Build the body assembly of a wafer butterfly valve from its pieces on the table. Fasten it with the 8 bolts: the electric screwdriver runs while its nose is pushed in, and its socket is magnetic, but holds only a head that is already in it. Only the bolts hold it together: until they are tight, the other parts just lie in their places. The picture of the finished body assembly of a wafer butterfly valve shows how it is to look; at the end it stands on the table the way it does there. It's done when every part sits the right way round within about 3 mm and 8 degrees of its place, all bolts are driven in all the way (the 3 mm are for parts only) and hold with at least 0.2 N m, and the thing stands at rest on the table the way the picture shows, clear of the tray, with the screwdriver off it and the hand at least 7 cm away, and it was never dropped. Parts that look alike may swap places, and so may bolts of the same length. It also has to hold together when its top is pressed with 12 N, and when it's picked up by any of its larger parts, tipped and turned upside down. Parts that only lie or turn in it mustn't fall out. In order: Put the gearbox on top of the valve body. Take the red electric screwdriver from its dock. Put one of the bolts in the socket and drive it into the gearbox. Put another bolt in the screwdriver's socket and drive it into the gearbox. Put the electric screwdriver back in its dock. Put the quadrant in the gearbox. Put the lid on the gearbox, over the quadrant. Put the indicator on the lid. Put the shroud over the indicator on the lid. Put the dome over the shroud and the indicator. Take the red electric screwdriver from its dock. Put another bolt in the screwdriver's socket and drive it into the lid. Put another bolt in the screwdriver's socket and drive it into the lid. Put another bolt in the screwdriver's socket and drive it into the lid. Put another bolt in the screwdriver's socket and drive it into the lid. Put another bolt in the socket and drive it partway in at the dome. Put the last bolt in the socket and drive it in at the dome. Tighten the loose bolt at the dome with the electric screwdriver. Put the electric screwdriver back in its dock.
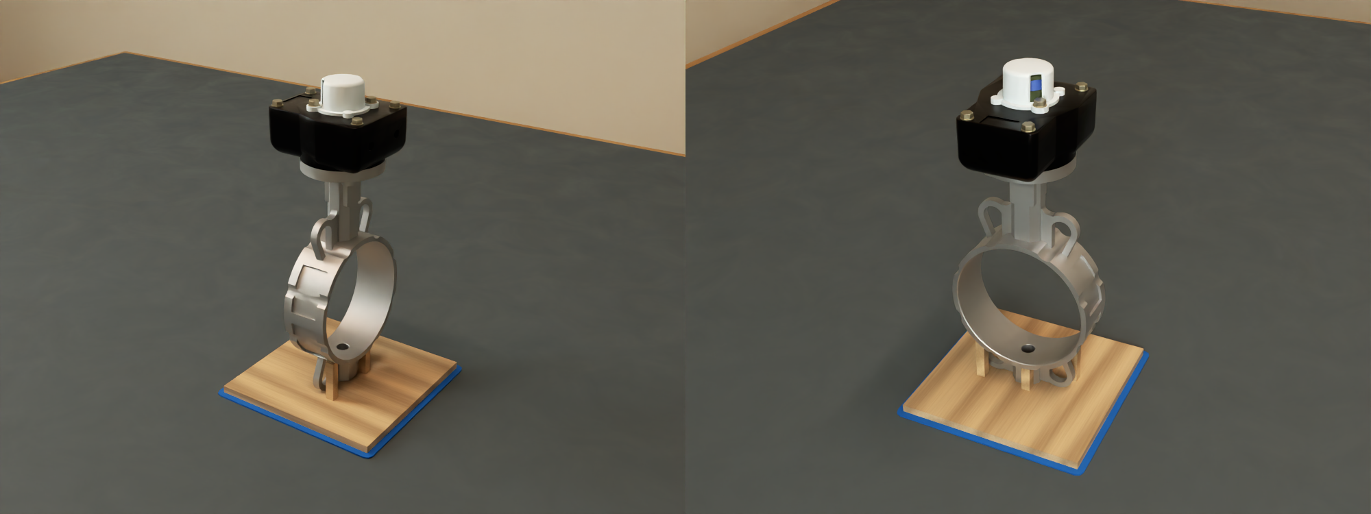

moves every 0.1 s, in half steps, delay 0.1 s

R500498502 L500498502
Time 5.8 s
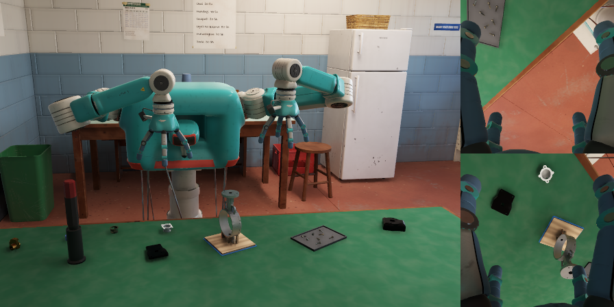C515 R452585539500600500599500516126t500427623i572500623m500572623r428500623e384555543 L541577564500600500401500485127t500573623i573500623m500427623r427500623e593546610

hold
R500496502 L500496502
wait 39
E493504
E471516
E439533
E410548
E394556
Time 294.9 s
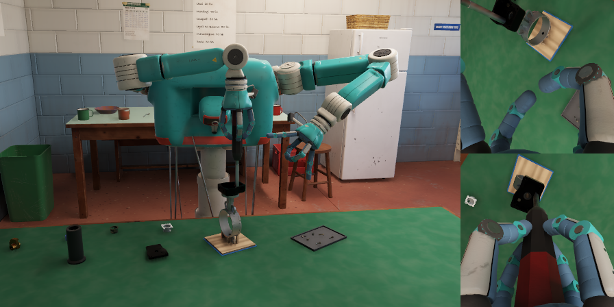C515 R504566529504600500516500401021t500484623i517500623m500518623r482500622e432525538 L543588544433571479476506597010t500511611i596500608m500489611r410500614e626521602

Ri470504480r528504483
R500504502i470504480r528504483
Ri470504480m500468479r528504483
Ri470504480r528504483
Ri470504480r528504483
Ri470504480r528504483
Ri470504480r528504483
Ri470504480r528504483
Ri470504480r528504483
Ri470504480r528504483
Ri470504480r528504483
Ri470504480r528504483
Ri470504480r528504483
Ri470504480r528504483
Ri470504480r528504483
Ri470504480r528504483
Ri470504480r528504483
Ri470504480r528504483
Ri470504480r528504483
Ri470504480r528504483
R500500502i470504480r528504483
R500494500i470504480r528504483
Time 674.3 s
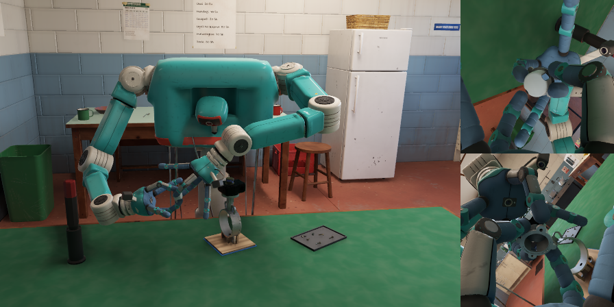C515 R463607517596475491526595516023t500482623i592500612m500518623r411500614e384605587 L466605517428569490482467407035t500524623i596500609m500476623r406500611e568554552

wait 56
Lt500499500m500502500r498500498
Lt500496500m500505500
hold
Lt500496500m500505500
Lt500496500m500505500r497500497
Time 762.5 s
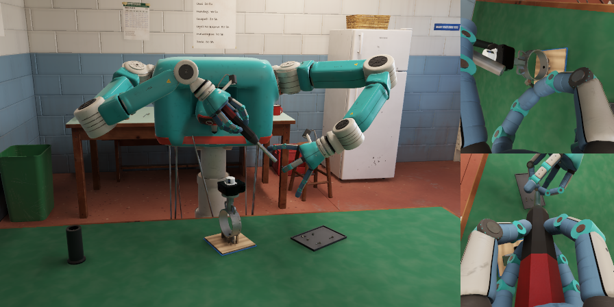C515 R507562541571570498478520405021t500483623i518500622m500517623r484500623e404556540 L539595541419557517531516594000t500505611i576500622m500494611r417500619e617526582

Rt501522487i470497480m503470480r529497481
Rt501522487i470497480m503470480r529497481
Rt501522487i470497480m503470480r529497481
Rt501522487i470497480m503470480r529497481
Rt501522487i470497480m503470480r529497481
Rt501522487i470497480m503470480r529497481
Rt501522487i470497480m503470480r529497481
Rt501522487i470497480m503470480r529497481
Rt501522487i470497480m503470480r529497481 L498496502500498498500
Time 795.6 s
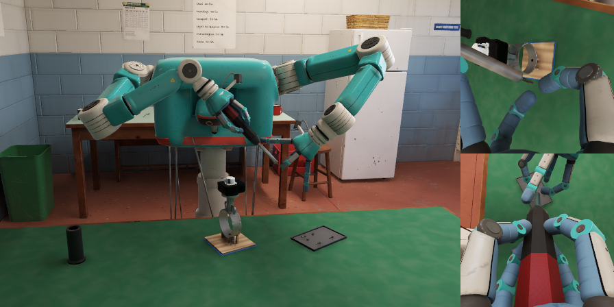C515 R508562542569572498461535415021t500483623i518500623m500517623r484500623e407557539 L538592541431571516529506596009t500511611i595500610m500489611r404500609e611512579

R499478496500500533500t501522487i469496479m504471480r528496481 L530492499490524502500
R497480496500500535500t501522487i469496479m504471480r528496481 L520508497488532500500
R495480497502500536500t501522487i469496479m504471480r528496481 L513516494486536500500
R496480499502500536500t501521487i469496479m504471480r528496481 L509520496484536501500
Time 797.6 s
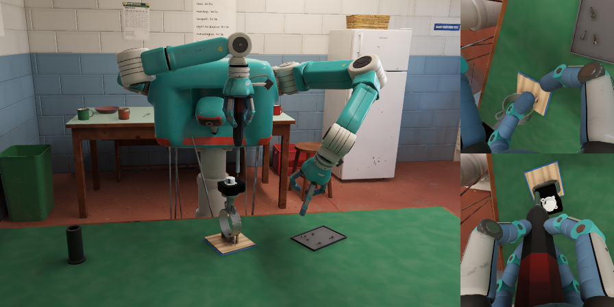C515 R505559538501600500447501415021t500483623i518500623m500517623r484500623e434521539 L553611535468585542593537496013t500513611i595500610m500487611r404500609e602526566

Rt501521487i470496479m504471480r528496481 L507520495486536500500
Rt501522487i470496480m504471480r528496481 L507520495486536500500
Rt501522487i470496480m504471480r528496481 L508518497484534503500
Rt501521487i470496479m504471480r528496481 L508518499484534503500
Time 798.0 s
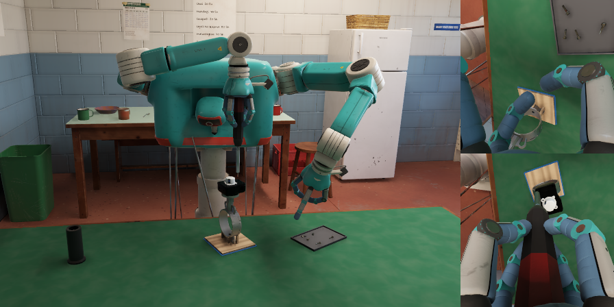C515 R505559538501600500447501415021t500483623i518500623m500517623r484500623e434521539 L555616534479589540588536467013t500513611i595500610m500487611r404500609e600528564

Rt501521487i469496479m504471480r528496481 L510518498486536500500
Rt501521487i469496479m504471480r528496481 L509520496486536500500
Rt501522487i470496480m504471480r528496481 L509522496484534501500e495502495
Rt501522487i470496480m504471480r528496481 L510522498484534501500
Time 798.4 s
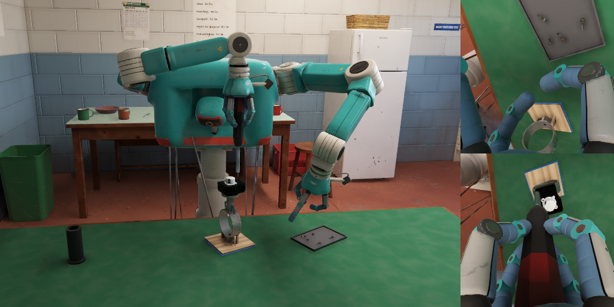C515 R505559538501600500447501415021t500483623i518500623m500517623r484500623e434521539 L557620533487593535575532442013t500513611i595500610m500487611r404500609e599530563

Rt501521487i470496480m504471480r528496481 L510520498484536501500
Rt501521487i470496479m504471480r528496481 L508522499486536500500
R500496502t501521487i469496479m504471480r528496481 L508520497486536502500
Rt501522487i470496479m504471480r528496481 L508520499484534503500
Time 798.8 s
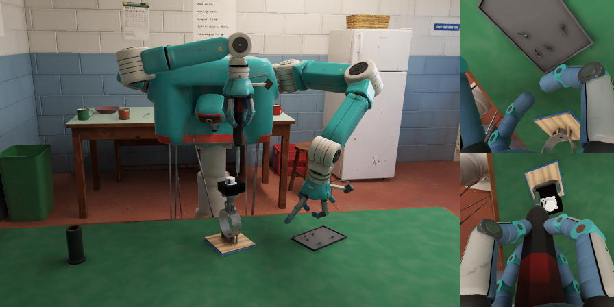C515 R505559538501600500447501415021t500483623i518500623m500517623r484500623e434520539 L560626531495597526554524419013t500513611i595500610m500487611r404500609e599531563

Rt501522487i470496480m504471480r528496481 L508518499484534501500
Rt501521487i470496480m504471480r528496481 L508520499484536501500
Rt501521487i470496479m504471480r528496481 L509522496486536500500
Rt501521487i469496479m504471480r528496481 L511522494486534500500
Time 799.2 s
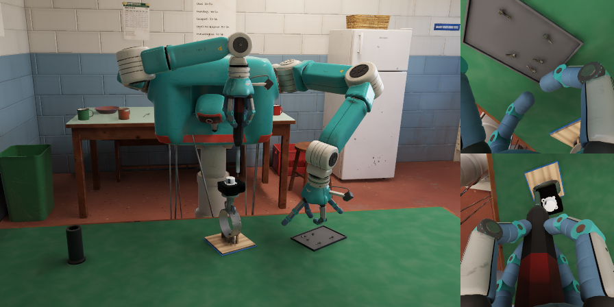C515 R505559538501600500447501415021t500483623i518500623m500517623r484500623e434520539 L561631530499599517533516407013t500513611i595500610m500487611r404500609e600532564

Rt501522487i469496479m504471480r528496481 L509520494484534503500
Rt501522487i470496480m504471480r528496481 L508522497484534503500
Rt501521487i470496480m504471480r528496481 L508528499486534500500
Rt501521488i470496480m504471481r528496482 L506536501490526500500
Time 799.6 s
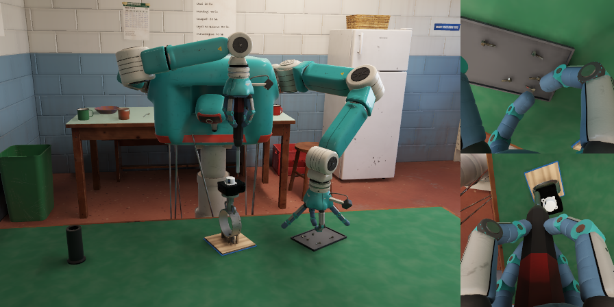C515 R505559538501600500447501415021t500483623i518500623m500517623r484500623e434520539 L563636529500600506508506400013t500513611i595500610m500487611r404500609e601534565

Rt501521487i469496479m504471480r528496481 L504542501494514501500
Rt501522487i469496479m504471480r528496481 L502534502
Rt501522487i470496480m504471481r528496482
Rt501521487i470496480m504471480r528496481 L500500502
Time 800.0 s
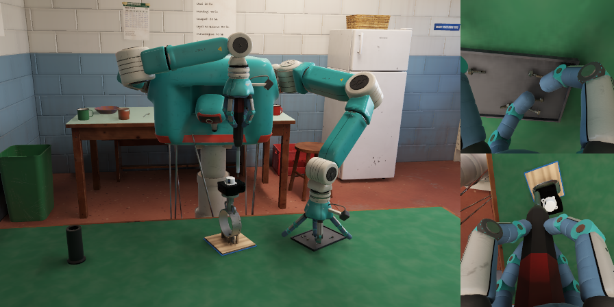C515 R505559538501600500447501415021t500483623i518500623m500517623r484500623e434520539 L564645528500600501495501400013t500513611i595500610m500487611r404500609e600540564

Rt501521488i470496480m504471481r528496482
Rt501521487i469496479m504471480r528496481
Rt501522487i469496480m504471481r528496482
Rt501522487i470496480m504471481r528496482
Rt501521487i470496480m504471481r528496482
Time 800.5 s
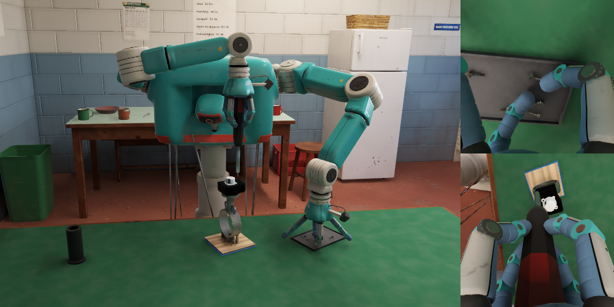C515 R505559538501600500447501415021t500483623i518500623m500517623r484500623e434520539 L565645528500600501495501400013t500513611i595500610m500487611r404500609e600540564

Rt501521487i469496479m504471480r528496481
Rt501521487i469496479m504471480r528496481
Rt501522487i469496480m504471481r528496482
Rt501522487i470496480m504471481r528496482
Rt501521487i470496479m504471480r528496481
Rt501521487i469496479m504471480r528496481
Rt501521487i469496479m504471480r528496481
Rt501522487i470496480m504471481r528496482
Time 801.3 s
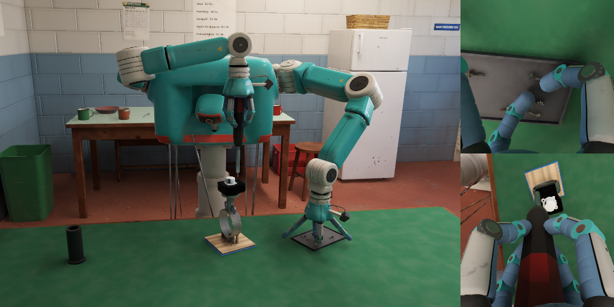C515 R505559538501600500447501415021t500483623i518500623m500517623r484500623e434520539 L565645528500600501495501400013t500513611i595500610m500487611r404500609e600540564

Rt501522487i470496480m504471481r528496482
Rt501521487i470496479m504471480r528496481
Rt501521487i469496479m504471480r528496481
Rt501521487i469496479m504471480r528496481
Rt501522487i470496480m504471481r528496482
Rt501522487i470496480m504471481r528496482
Rt501521487i470496479m504471480r528496481
Rt501521487i469496479m504471480r528496481
Rt501521487i469496479m504471480r528496481
Rt501522487i470496480m504471481r528496482
Rt501522487i470496480m504471481r528496482
Rt501521487i470496479m504471480r528496481
Rt501521487i469496479m504471480r528496481
Rt501521487i469496479m504471480r528496481
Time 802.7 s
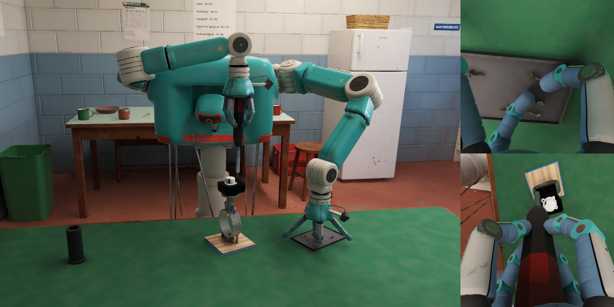C515 R505559538501600500447501415021t500483623i518500623m500517623r484500623e434520539 L565645528500600501495501400013t500513611i595500610m500487611r404500609e600540564

Rt501522487i470496480m504471481r528496482
Rt501522487i470496480m504471481r528496482
Rt501521487i469496479m504471480r528496481
Rt501521487i469496479m504471480r528496481
Rt501521487i469496479m504471480r528496481
Rt501522487i470496480m504471481r528496482
Rt501522487i470496480m504471481r528496482
Rt501521488i469496480m504471481r528496482
Rt501521487i469496479m504471480r528496481
Rt501521487i469496479m504471481r528496482
Rt501522487i470496480m504471481r528496482
Rt501522487i470496480m504471481r528496482
Rt501522487i469496480m504471481r528496482
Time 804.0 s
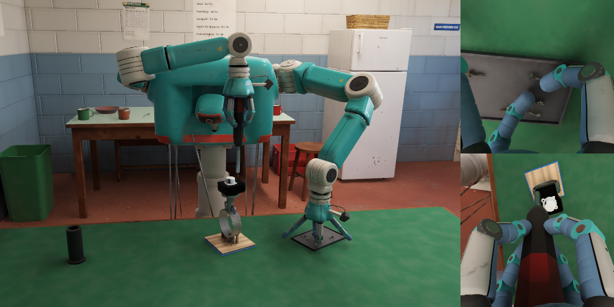C515 R505559538501600500447501415021t500483623i518500623m500517623r484500623e434520539 L565645528500600501495501400013t500513611i595500610m500487611r404500609e600540564

Rt501521487i469496479m504471481r528496482
Rt501521487i469496479m504471480r528496481
Rt501521487i469496480m504471481r528496482
Rt501522487i470496480m504471481r528496482
Rt501522487i470496480m504471481r528496482
Rt501522487i469496479m504471481r528496482
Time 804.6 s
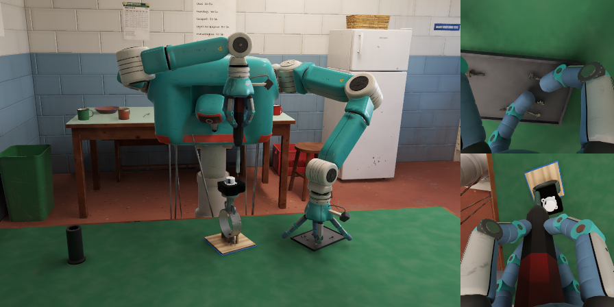C515 R505559538501600500447501415021t500483623i518500623m500517623r484500623e434520539 L565645528500600501495501400013t500513611i595500610m500487611r404500609e600540564

Rt501521487i469496479m504471481r528496482
Rt501521487i469496479m504471480r528496481
Rt501521487i470496480m504471481r528496482
Rt501522487i470496480m504471481r528496482
Rt501522487i469496480m504471481r528496482
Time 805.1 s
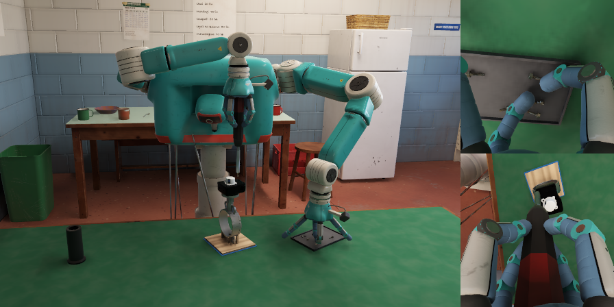C515 R505559538501600500447501415021t500483623i518500623m500517623r484500623e434520539 L565645528500600501495501400013t500513611i595500610m500487611r404500609e600540564

Rt501522487i469496479m504471481r528496482
Rt501521487i469496479m504471481r528496482
Rt501521488i469496480m504471481r528496482
Rt501521487i470496480m504471481r528496482
Rt501522487i469496480m504471481r528496482
Rt501522487i469496479m504471481r528496482
Rt501522487i469496479m504471481r528496482
Rt501521487i469496479m504471481r528496482
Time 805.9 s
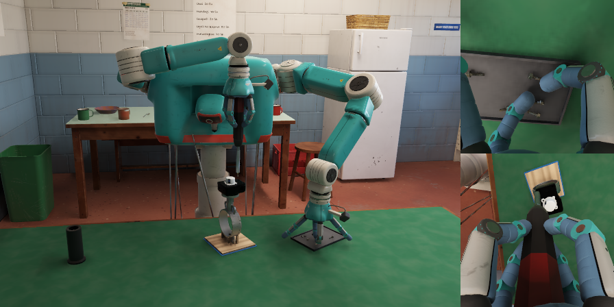C515 R505559538501600500447501415021t500483623i518500623m500517623r484500623e434520539 L565645528500600501495501400013t500513611i595500610m500487611r404500609e600540564

Rt501521488i470496480m504471481r528496482
Rt501521487i470496480m504471481r528496482
Rt501522487i469496479m504471481r528496482
Rt501522487i469496479m504471481r528496482
Rt501522487i469496479m504471481r528496482
Rt501521488i469496480m504471481r528496482
Rt501521488i469496480m504471481r528496482
Rt501522487i469496479m504471481r528496482
Rt501522486i469496479m504471481r528496482
